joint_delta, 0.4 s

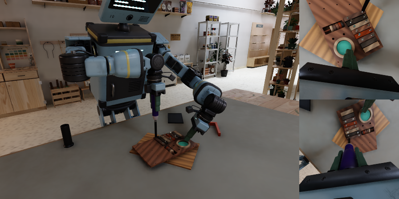R joints 105 19 -90 105 -96 90 3, 423 -29 193, 1 0 -100, 99 -12 1, 34. L joints 79 12 -63 50 86 -89 -100, 533 73 44, -34 -41 -85, -77 64 0, 0. Torso joints 456. Base. Camera 1022 -445 472, -80 51 -31, 55 83 -3

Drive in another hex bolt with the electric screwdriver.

R500500500498500500498486 L497497496493495504497501 B500500500
